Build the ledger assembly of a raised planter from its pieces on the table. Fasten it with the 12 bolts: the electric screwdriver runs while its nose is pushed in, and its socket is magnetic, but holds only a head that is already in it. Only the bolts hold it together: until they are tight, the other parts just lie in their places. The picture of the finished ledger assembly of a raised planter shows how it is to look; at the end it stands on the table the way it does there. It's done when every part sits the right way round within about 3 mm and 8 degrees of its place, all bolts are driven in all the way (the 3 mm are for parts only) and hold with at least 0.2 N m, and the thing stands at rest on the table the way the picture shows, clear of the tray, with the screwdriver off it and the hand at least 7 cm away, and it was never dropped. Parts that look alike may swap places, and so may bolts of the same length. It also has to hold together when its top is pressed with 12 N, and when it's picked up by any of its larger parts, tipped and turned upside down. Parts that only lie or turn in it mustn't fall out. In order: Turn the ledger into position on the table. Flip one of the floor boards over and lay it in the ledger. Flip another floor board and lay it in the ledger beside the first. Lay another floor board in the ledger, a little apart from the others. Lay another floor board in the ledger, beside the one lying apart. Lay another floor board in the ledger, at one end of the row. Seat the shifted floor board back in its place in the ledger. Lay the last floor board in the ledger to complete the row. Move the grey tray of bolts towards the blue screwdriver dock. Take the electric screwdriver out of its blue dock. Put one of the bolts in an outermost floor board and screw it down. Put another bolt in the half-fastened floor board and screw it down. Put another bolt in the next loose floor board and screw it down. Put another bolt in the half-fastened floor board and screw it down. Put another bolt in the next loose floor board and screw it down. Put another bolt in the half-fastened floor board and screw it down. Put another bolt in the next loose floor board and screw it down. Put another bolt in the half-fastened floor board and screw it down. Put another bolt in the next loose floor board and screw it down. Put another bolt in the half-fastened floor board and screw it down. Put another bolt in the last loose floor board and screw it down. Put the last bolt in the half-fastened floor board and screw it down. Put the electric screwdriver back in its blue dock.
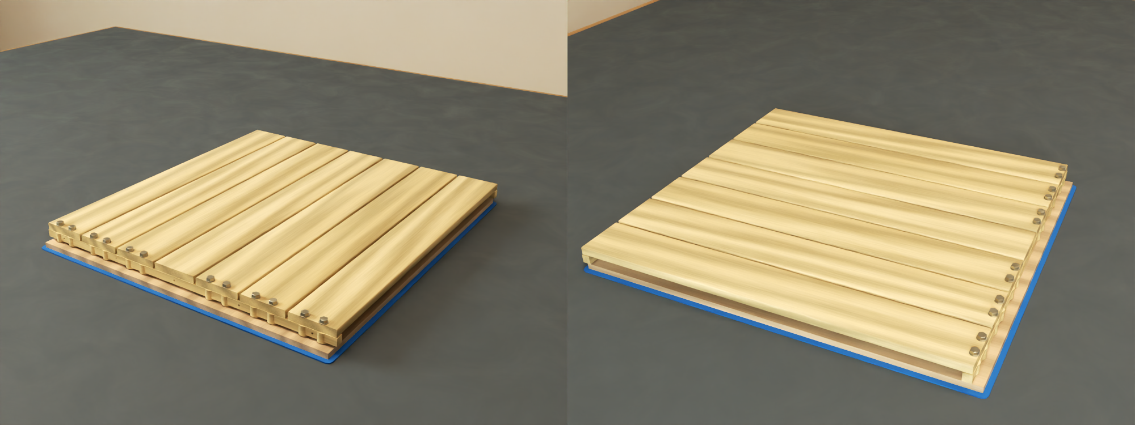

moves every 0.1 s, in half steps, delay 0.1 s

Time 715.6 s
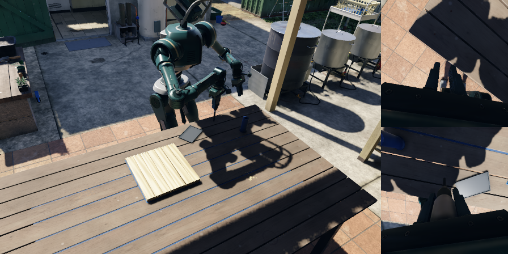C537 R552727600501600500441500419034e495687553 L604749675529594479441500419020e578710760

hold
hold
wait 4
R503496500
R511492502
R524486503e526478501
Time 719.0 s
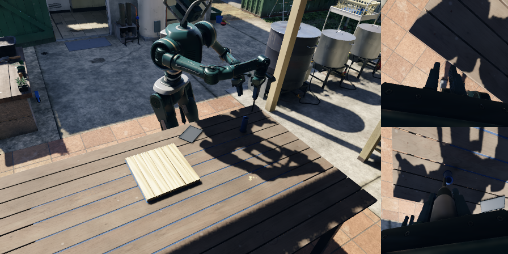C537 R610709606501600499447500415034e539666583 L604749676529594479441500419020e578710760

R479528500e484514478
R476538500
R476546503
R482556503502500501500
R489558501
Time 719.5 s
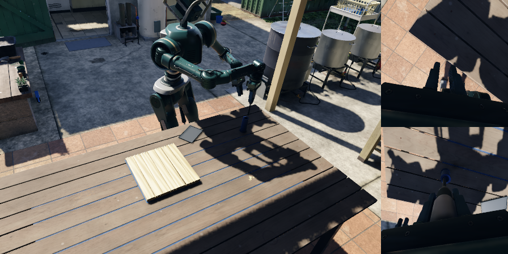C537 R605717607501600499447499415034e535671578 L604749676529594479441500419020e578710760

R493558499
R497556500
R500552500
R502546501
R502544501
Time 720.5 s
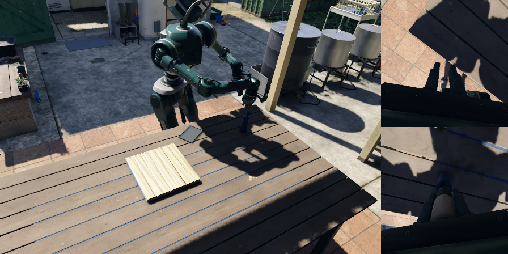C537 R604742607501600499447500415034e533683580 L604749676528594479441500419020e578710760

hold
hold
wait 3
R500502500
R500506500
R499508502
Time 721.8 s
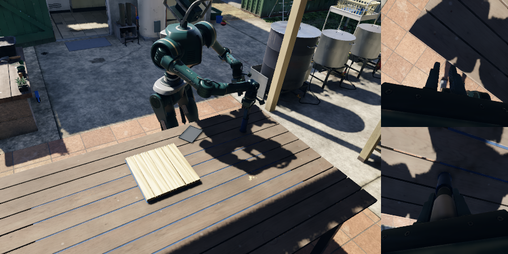C537 R604746607501600499447500415034e533685580 L604749676529594479441500419020e578710760

hold
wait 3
R500498500500500500515
hold
hold
hold
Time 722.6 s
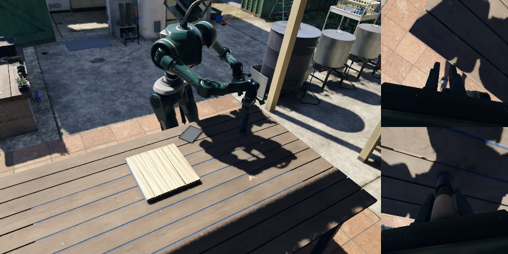C537 R604746607501600499447500415045e533685580 L604749676529594479441500419020e578710760

R498502499500500500513
R498500499
R500498500500500500505
R502486501
R502470501
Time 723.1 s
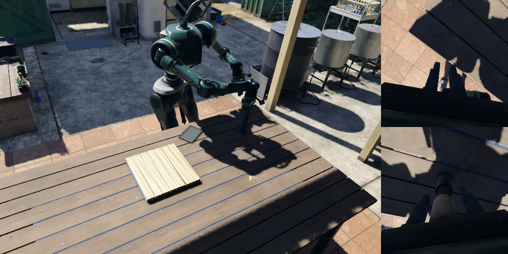C537 R603746607501600499447500415062e532685580 L604749676529594479441500419020e578710760

R500450500
R498432499500500500505
R500416500
R502408501
R501414498
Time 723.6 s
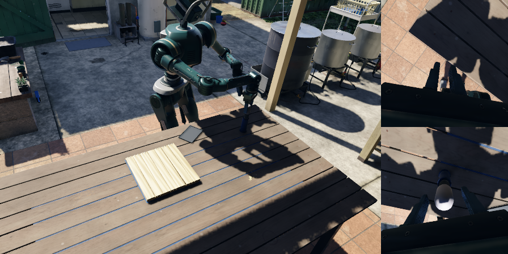C537 R604732607501600500447500415067e533679578 L604749676529594479441500419020e578710760

R500424500e507458495
R500446500
R500464500500500500505
R500482500
R500494500
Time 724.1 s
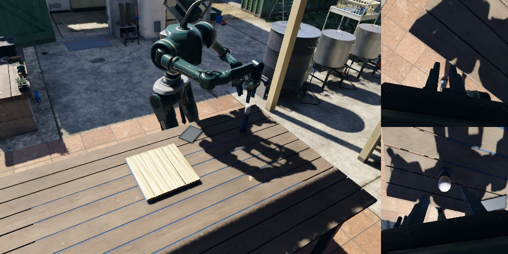C537 R604714607501600500447500415072e534670577 L604749676529594479441500419020e578711760

R500500500500500500497
hold
hold
hold
hold
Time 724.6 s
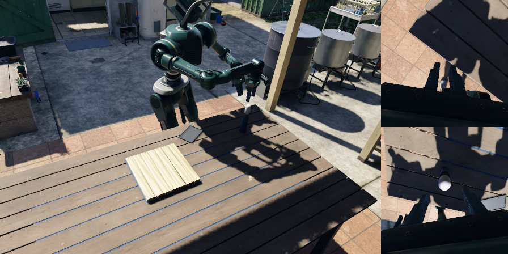C537 R604714607501600500447500415069e534670577 L604749676529594479441500419020e578711760

hold
hold
hold
hold
hold
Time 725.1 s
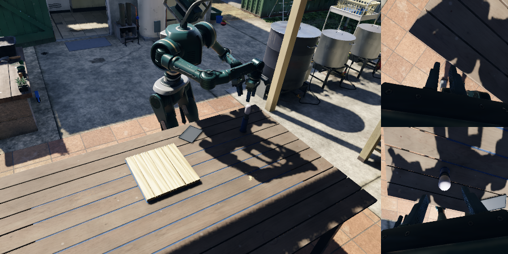C537 R604714607501600500447500415069e534670577 L604749676529594479441500419020e578711760

hold
hold
hold
hold
hold
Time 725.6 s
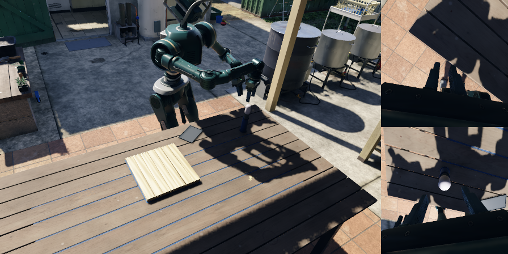C537 R604714607501600500447500415069e534670577 L604749676529594479441500419020e578711760

done
